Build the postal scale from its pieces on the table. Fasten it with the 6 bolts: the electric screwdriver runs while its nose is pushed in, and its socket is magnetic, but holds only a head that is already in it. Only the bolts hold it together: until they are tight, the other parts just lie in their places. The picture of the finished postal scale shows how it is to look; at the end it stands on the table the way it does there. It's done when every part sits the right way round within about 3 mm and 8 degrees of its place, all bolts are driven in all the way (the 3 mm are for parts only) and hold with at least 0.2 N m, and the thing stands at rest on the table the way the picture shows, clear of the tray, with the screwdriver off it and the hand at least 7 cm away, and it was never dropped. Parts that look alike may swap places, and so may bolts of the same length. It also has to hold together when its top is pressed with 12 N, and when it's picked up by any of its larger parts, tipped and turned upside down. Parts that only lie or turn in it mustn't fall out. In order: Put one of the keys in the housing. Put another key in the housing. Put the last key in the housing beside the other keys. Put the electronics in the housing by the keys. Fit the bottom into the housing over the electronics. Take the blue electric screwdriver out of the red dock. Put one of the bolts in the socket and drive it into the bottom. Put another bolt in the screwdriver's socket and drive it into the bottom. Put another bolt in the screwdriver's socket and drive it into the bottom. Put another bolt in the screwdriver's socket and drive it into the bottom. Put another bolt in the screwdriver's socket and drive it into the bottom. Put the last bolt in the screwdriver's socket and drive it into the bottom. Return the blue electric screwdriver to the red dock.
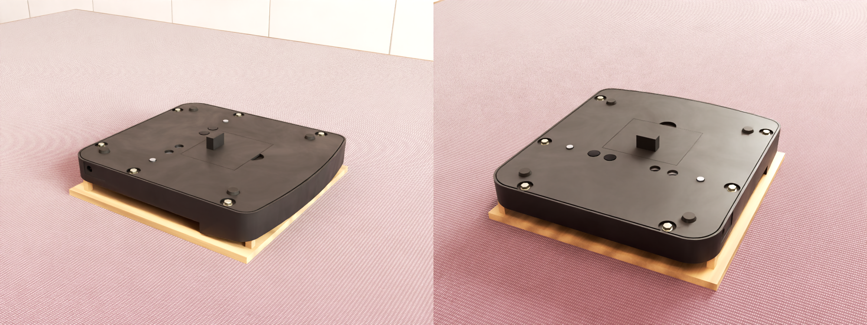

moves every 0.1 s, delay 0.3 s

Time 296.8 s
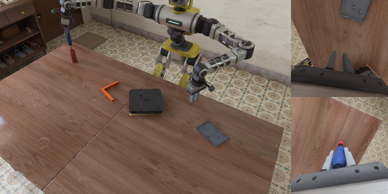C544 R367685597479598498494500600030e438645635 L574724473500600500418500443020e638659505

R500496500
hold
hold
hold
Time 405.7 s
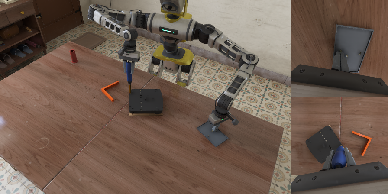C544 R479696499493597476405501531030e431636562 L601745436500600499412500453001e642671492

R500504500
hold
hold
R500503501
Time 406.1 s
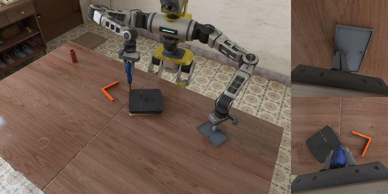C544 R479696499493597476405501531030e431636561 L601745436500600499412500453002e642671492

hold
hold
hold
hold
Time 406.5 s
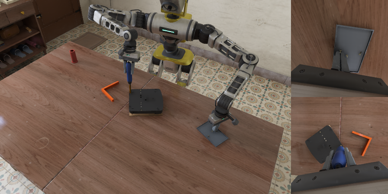C544 R479696499493597476405501531030e431636561 L601745436500600499412500453002e642671492

hold
hold
hold
hold
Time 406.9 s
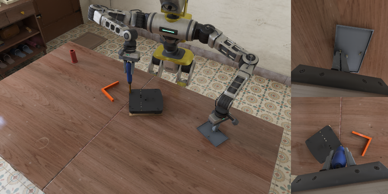C544 R479696499493597476405501531030e431636561 L601745436500600499412500453002e642671492

L499498500
R500504500 L499490500
R500505500 L495483501500503501500
R499505500501500500500 L484479505501510503500
R499505500 L473479511501517505500
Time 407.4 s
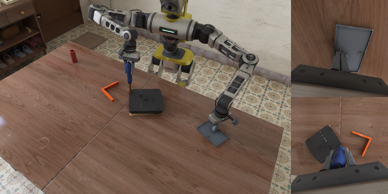C544 R479696499493597476405501531030e431636561 L601743436500600499412500453002e642670493

R500506501 L464483517501523507500
L459487520501526509500
L456488520500528510500
L455487520499528510500
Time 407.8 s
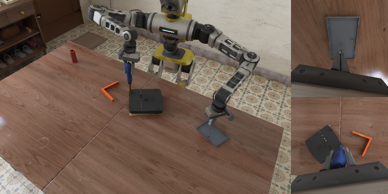C544 R479697499493597476405501531030e431636561 L588734442492600502402492480002e642668492

L455487521497528510500e493498494
L455488522496528511500
R500505500 L456489522495527511500
L456491521494526511500
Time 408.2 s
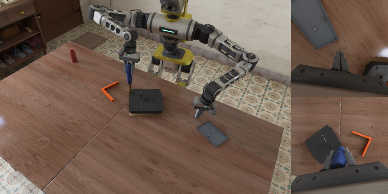C544 R479697499493597476405501531030e431636561 L571729450480598505404479517002e639668490

L455493522493526511500
L453494523492527511500
L453496523492527512500
R500505501 L454498523492526512500
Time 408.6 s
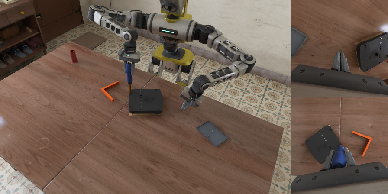C544 R479697499493597476405501531030e431637561 L551725459466594507423468556002e634670487

L456501523491525511500
L456503522490525512500e478508492
L455505522489525512500
L455506522488524512500
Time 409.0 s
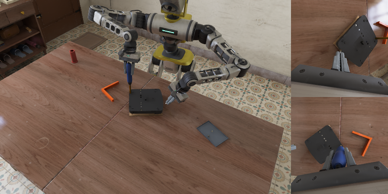C544 R479697499493597476405501531030e431637561 L528724471453587511463468587002e625674483

L456505521487523513500
L457504520486522513500
L458504520486520513500
L464508517488517511500
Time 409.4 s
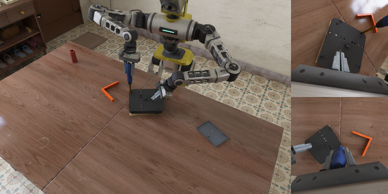C544 R479697499493597476405500530030e431636561 L511726479443581515498480598002e614679480

L478515510493510506500
L491518504497503502500
L498514500499500501500
L500509500
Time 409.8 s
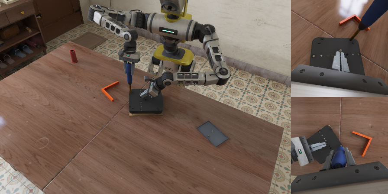C544 R479697499493597476405501531030e431636561 L496730486436575517524498597002e604685480

L500506499
L500505499
hold
hold
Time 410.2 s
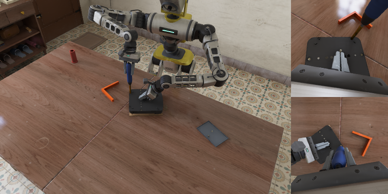C544 R479697499493597476405501531030e431636561 L496734486435574516524500597002e603687481

hold
hold
hold
hold
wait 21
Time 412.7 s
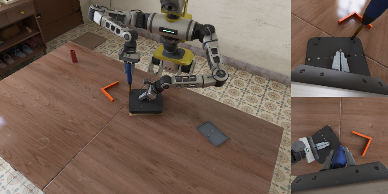C544 R479697499493597476405501531030e431636561 L496734486434574516524500597002e603687481

hold
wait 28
R500501501
R500497501
R500494501
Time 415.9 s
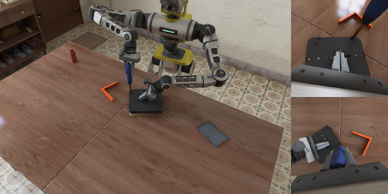C544 R479697499493597476405501531030e431636561 L496734486434574516524500597002e603687481

R500492501
R500488501
R500488500 L501503500
R499492499 L501500500
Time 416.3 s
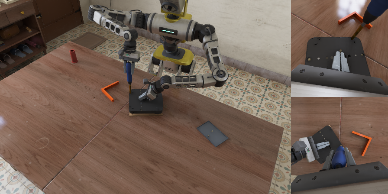C544 R479694499493597477405501531030e431636561 L495734486434574516524500597002e603687481

R500495500 L500495500
R500492500 L500487500
R502487498499500499500 L503481500500501500500
R510486491496499493500e500497502 L514480494501503501500
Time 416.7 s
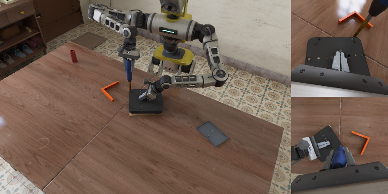C544 R479691499493597477405501531030e431634562 L496734486435574516524500597002e603687480

R520487484493498486500 L526481489501506502500
R526488479490497481500 L535487484501507504500
R528490478489496478500 L539495484502508504500
R527490478489497478500 L540504484502508504500
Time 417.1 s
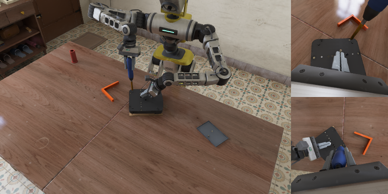C544 R484686495504596472405513529030e431634563 L501725484435573520528499596002e609683480

R525491480491498481500 L536508485501507503500
R518497487494498488500e499508497 L521502491501505502500
R510504494 L505493498
R504504498 L498494501
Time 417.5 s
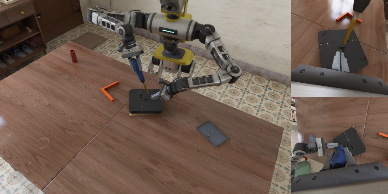C544 R495682486534585459413545520030e429641562 L518726477433569528539499592002e623684485

R502501500500500499500
L500499500
hold
hold
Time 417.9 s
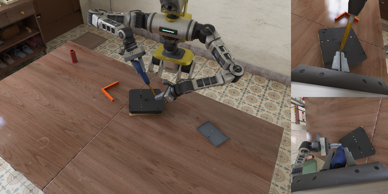C544 R498683484538582457415549519030e429642561 L519724476433568530540499591002e624683485

hold
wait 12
L500498500
L500497501
L499496501
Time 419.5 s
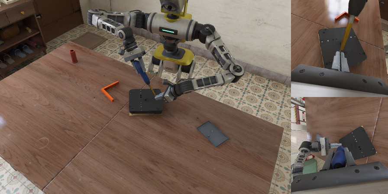C544 R498683484538582457415549519030e429642561 L519723476433568530540499591002e624683485

L499496501
L498494501
L497493501
L497492502
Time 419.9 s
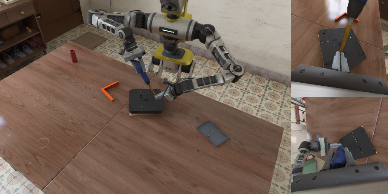C544 R498683484538582457415549519030e429642561 L519722477434568530540499591002e624682485

L496492502
L496492502
L495492502
hold
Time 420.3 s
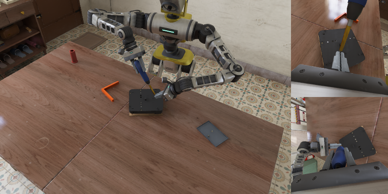C544 R498682484538582457415549518030e429642561 L519720477434569530540499592002e623682484

hold
L497494501
hold
L497494501
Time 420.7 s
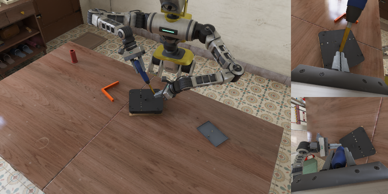C544 R498682484538582457415549518030e429642561 L518720477434569530540499591002e623681484

hold
hold
hold
L498495501500500502500
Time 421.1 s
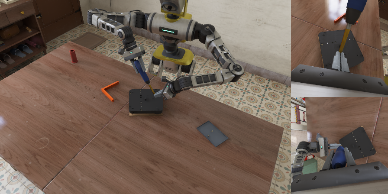C544 R498682484538582457415549518030e429642561 L518719477434569530541499591002e623681484

L497497501
L497497502
R500499500500500500500 L500499501500500500500
L501499500
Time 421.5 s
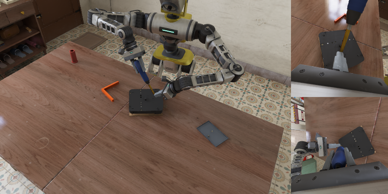C544 R498682485538583458415549519030e429642561 L518719477434569530540499591000e623681484

hold
hold
hold
hold
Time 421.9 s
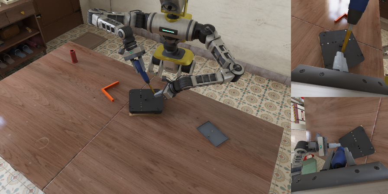C544 R498682485538583459414548519030e429642561 L518719477435570529540499591000e623681484

L501501500
L503504500501500501500
L504506499501500502500
L505506498
L505505498
L504505499
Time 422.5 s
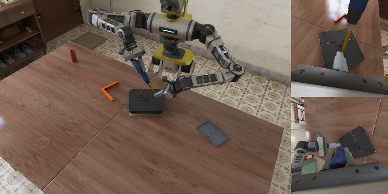C544 R498682485538583459414548519030e429642561 L519720477434569530541499591000e624682484

hold
L501501500
hold
hold
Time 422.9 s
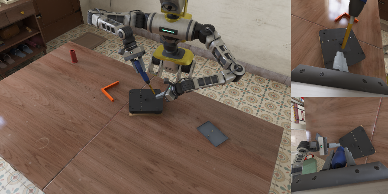C544 R498682485538583459414548519030e429642561 L521722476433568530540499591000e625683485

hold
hold
hold
hold
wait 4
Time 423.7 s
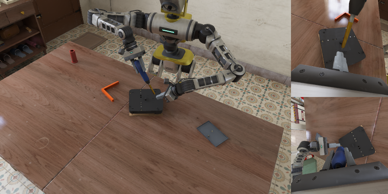C544 R498682485538583459414548519030e429642561 L521722476433568530540499591000e625683485

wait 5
R499498500 L503500499
R498496501 L509502496
R498493501 L517503491503496496514
R501493499500499502500 L524504485508489489506
R504495496500498504500 L529505481511482484504
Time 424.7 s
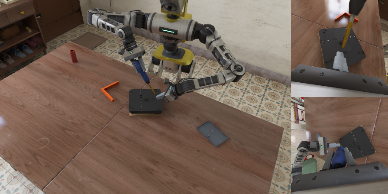C544 R498682485538583459414548519030e429642561 L522722476433568530541499591000e626682486

R511497492500497506500 L532506478513477481500
R515500488501496508500 L533506478513475480504
R517502486502495509500 L534506478511473481500
R516503485502495510500 L536506477509472481503
